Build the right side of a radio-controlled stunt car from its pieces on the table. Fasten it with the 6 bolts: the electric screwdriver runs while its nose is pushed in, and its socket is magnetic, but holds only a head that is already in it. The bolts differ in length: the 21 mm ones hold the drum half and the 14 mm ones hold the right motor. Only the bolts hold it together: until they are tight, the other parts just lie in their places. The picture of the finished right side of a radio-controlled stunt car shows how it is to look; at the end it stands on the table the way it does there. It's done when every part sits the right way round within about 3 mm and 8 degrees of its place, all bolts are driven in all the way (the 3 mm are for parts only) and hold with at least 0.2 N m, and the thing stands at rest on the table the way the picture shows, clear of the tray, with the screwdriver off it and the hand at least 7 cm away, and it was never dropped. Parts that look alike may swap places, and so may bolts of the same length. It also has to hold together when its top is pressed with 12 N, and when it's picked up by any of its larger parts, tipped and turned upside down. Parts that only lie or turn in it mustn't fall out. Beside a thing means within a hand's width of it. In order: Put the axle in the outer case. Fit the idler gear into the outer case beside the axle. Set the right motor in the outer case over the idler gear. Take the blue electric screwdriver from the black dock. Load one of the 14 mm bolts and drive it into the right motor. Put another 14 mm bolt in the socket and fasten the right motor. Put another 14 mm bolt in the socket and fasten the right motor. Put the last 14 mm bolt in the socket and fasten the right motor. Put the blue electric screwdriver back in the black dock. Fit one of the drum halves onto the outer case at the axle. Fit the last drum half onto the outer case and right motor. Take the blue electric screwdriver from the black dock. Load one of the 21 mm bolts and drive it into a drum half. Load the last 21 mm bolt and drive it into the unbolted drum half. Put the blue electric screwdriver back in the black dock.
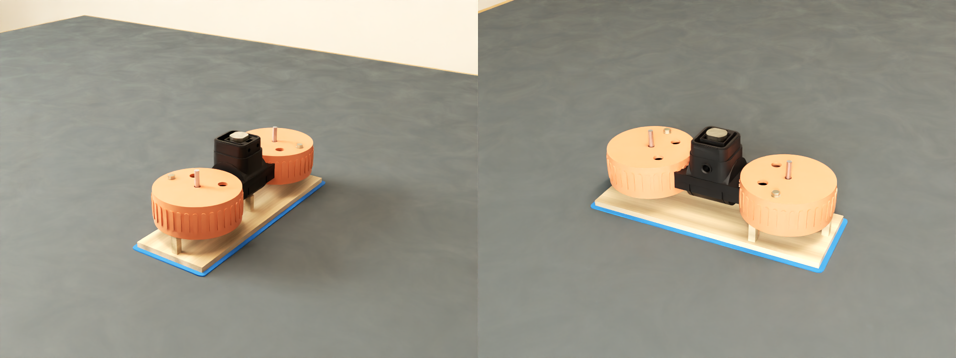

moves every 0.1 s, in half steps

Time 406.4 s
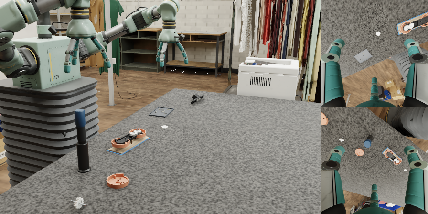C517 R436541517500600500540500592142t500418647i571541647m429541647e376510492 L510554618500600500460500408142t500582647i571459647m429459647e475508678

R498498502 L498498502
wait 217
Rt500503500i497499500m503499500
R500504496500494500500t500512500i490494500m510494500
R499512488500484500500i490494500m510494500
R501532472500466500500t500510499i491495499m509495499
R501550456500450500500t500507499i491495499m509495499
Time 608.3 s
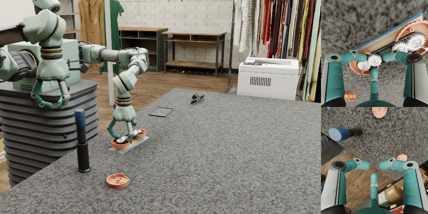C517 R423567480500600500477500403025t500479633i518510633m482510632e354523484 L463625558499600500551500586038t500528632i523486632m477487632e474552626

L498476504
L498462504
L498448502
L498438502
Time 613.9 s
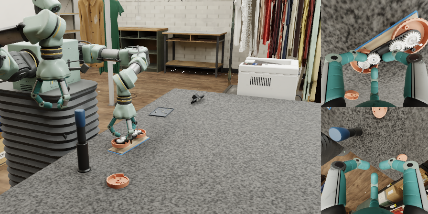C517 R423567480500600500477500403025t500479633i518510633m482510632e354523484 L464624558500600500556501583038t500528632i523486632m477487632e474551627

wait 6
L498498502
L498500502
L498502502
L498502502
L498502502
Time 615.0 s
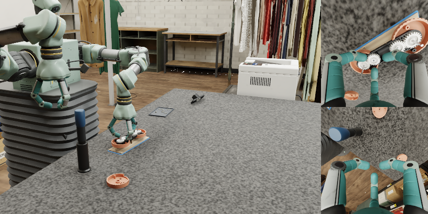C517 R423567480500600500477500403025t500479633i518510633m482510632e354523484 L464624558500600499556501583038t500528632i523486632m477487632e474551627

L498502502
L498502502
L498502502
hold
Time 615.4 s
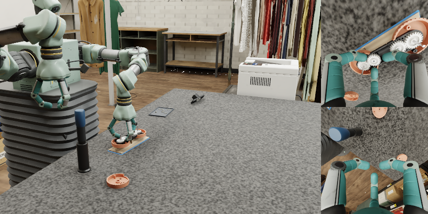C517 R423567480500600500477500403025t500479633i518510633m482510632e354523484 L464625558500600499556501583038t500528632i523486632m477487632e474551627

L498502502
L498502502
L498502502
hold
Lt500494500i496503500m504502500
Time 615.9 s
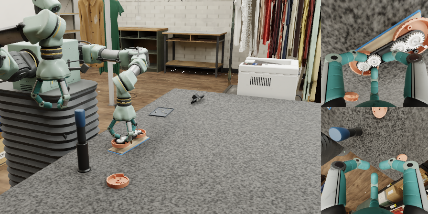C517 R423567480500600500477500403025t500479633i518510633m482510632e354523484 L464626558500600499556501583038t500528632i523486632m477487632e474552627

L498498502t500494501
hold
Lt500497501i496502501m504502501
Lt500497500i496502501m504502501
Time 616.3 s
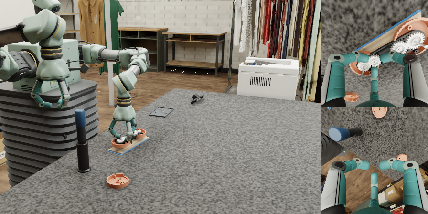C517 R423567480500600500477500403025t500479633i518510633m482510632e354523484 L463626558500600500556501583028t500522633i519489632m481489632e474552627

Lt500497500i499501501
Lt500500499i498501499m502501499
Lt500499498i496502497m503502497
hold
Li497502498
L500498504
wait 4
